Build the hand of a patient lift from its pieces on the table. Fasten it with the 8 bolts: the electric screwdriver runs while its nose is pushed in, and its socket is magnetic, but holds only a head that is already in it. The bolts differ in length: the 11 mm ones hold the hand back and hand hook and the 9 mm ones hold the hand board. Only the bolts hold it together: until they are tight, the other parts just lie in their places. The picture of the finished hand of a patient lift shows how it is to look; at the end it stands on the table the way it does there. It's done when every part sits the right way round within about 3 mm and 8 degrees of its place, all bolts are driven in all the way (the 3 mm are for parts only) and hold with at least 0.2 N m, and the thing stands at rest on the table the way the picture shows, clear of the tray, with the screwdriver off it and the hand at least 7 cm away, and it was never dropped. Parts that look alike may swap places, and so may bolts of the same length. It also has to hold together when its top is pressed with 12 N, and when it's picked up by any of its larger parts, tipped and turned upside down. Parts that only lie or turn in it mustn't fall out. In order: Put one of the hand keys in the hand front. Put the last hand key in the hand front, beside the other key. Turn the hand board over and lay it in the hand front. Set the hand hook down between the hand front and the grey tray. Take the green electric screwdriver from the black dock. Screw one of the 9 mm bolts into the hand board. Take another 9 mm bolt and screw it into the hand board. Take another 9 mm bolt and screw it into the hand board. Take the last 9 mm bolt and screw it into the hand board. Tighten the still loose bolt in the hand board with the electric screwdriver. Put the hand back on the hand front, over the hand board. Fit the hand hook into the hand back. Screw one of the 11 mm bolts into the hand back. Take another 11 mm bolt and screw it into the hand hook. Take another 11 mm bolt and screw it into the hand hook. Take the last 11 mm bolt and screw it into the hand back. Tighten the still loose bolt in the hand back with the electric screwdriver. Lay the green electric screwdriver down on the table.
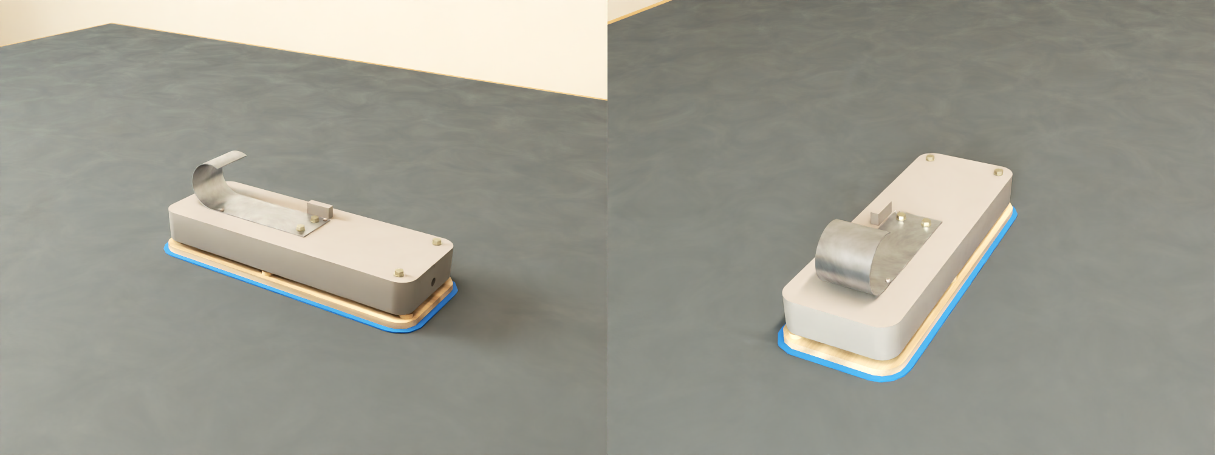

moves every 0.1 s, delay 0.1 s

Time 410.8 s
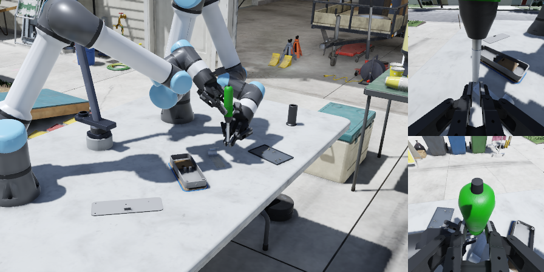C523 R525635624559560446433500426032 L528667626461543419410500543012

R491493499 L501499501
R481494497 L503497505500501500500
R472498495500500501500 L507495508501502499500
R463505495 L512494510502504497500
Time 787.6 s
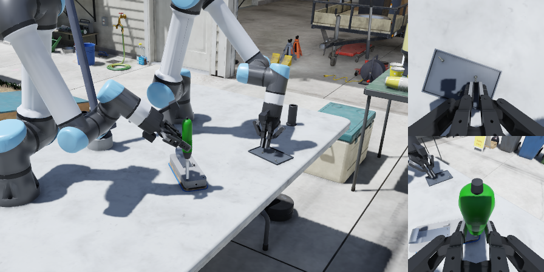C523 R492646574578561509513498401032 L564678648486596476413500550008

R499500500 L499501499513501492500
R499500500 L499502498514501491500
R499501500 L500502498515501491500
R499502500 L499501498515501491500
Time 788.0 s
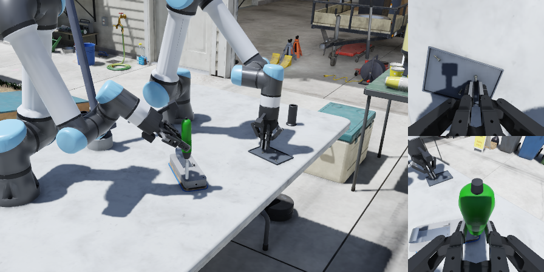C523 R491646574579561509513498401032 L564679647497600495414500551008

L499501498513501491500
R500503500 L500502499511500493500
R500503500 L500502499509500495500
R500503500 L499503499507501496500
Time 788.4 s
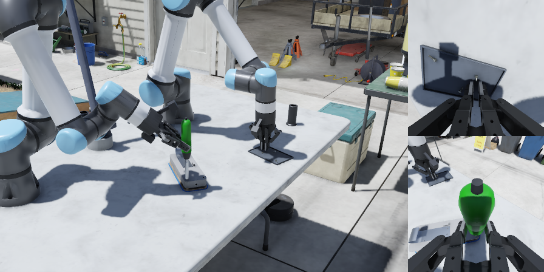C523 R491647574579561509513498401032 L564679647508599513415500552008

R500504500 L499504500
L500504500501500499500
L500504500
R500503500 L500503500
